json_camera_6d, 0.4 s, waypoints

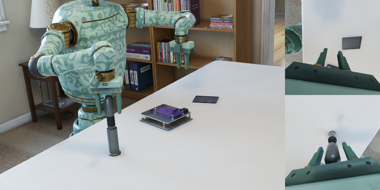R -119 55 1474, 8 94 35, -99 3 15, 62. L 196 -141 1987, 8 94 34, 79 15 -59, 34. Base. Camera 1476, -8 -94 -34
{"right": {"position": [-0.119, 0.055, 1.474], "rotation": [-0.127, 0.353, -0.927, -0.989, 0.028, 0.146], "gripper": 0.062}, "left": {"position": [0.196, -0.141, 1.987], "rotation": [0.607, -0.314, 0.730, 0.791, 0.151, -0.593], "gripper": 0.034}, "base": [0.000, 0.000, 0.000]}

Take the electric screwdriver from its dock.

{"right": {"position": [-0.119, 0.058, 1.475], "rotation": [-0.127, 0.353, -0.927, -0.989, 0.029, 0.146], "gripper": 0.062}, "left": {"position": [0.196, -0.141, 1.987], "rotation": [0.607, -0.315, 0.729, 0.791, 0.152, -0.593], "gripper": 0.034}, "base": [0.000, 0.000, 0.000]}
